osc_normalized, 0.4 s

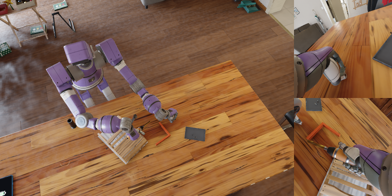R 535 36 869, -56 8 -82, 83 8 -56, 0, tips 66 96 78, 21 32 75, 5 28 62, -11 27 53. L 591 369 765, 19 7 -98, 36 -93 0, 0, tips 18 -39 106, 19 -52 108, 6 -44 71, -10 -40 63. Base. Camera 1215 -187 2397, -47 26 -84, 57 82 -7

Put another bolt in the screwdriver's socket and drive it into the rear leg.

[0.000, 0.000, 0.000, 0.000, 0.000, 0.000, 1.00, 0.000, 0.000, 0.000, 0.000, 0.000, 0.000, 0.000, 0.000, 0.000, 0.000, 0.000, 0.000, -0.004, -0.003, 0.051, 0.000, 0.000, 0.000, 1.00, 0.000, 0.000, 0.000, 0.000, 0.000, 0.000, 0.000, -0.001, -0.024, 0.000, -0.004, -0.027, 0.000, 0.000, 0.000]
